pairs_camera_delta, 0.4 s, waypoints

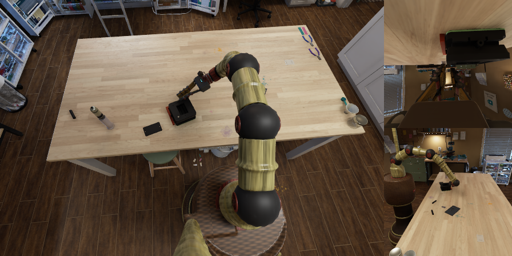R -64 -190 1042, -84 51 18, 42 82 -38, 13. Base. Camera 965, 0 -41 -91

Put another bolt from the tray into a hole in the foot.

position x=-10 y=+10 z=+8
